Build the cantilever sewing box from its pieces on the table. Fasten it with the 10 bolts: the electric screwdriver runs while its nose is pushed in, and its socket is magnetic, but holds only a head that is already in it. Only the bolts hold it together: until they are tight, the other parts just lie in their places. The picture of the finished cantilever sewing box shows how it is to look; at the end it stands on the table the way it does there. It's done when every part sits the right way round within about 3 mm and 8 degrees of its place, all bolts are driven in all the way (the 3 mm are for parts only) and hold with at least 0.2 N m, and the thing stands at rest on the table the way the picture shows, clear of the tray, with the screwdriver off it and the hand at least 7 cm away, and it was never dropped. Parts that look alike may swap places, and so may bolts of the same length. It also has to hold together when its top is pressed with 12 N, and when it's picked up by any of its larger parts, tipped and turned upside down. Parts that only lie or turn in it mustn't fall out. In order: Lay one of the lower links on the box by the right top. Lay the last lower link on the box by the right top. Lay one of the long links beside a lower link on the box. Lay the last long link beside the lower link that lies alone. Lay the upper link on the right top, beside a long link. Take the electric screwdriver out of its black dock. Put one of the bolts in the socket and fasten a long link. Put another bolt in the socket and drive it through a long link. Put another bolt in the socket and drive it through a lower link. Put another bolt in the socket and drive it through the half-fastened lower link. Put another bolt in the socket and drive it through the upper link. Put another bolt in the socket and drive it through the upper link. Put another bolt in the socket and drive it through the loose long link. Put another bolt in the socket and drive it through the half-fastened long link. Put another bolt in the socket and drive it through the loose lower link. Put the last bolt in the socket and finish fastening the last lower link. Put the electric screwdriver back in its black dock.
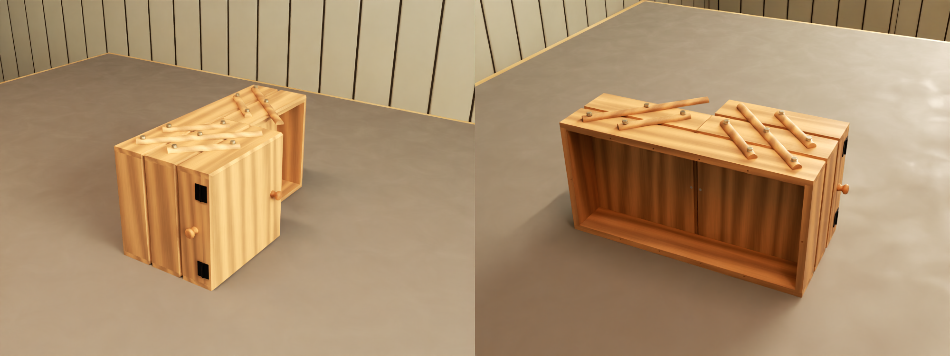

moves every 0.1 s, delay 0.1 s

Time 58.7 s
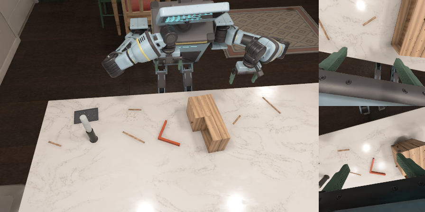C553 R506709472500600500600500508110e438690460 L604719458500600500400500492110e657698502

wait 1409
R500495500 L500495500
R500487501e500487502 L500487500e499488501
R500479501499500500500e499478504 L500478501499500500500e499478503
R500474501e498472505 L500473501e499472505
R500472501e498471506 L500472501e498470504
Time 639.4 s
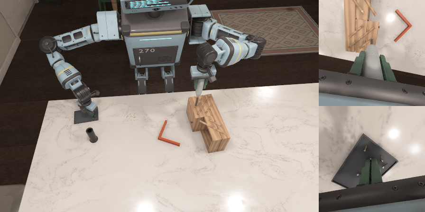C553 R388786451500600500588500453002e344696504 L545709440500600499401499490032e610675476

hold
hold
hold
hold
hold
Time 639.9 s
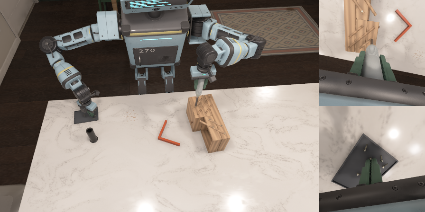C553 R388786451500600500588500453002e344696504 L545709440500600499400499490032e610675476

hold
hold
hold
hold
hold
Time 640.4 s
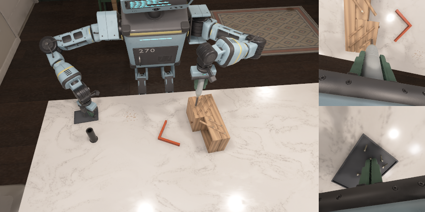C553 R388786451500600500588500453002e344696504 L545709440499600499401499490032e610675476

hold
hold
hold
hold
hold
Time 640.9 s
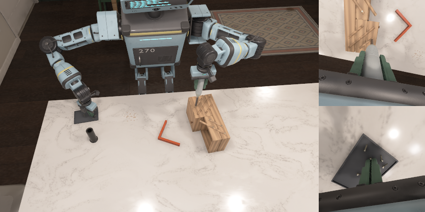C553 R388786451500600500588500453002e344696504 L545709440500600499400499490032e610675476

hold
hold
hold
L500502500
L499500500e500496501
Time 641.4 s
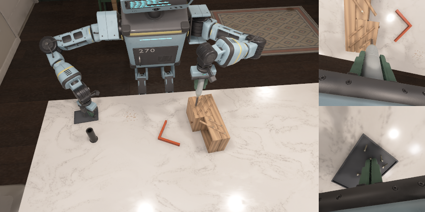C553 R388786451500600500588500453002e344696504 L545709440500600499401499490032e610675476

L499498501500500500500
L500496501499500501500e503491504
L502494502498500502500
L504492506495500503500
L506491508493500505500e515497519
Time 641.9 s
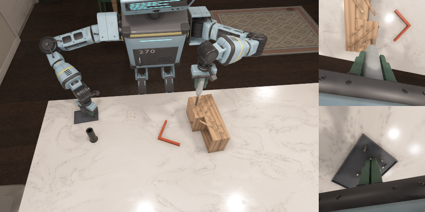C553 R388786451500600500588500453002e344696504 L545708441498600497401497490032e611672478

L508496511493500506500
L508498511493500506500
L507501509495500504500
L505498505496500502500
L502499502498500501500
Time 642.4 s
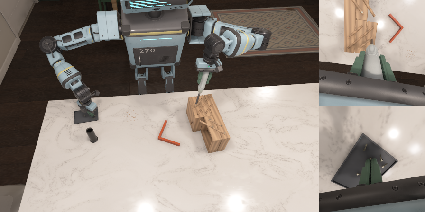C553 R388786451500600499588500453002e344696504 L549706446489598484401487491032e620673489

L500499501
hold
L500499500
hold
hold
hold
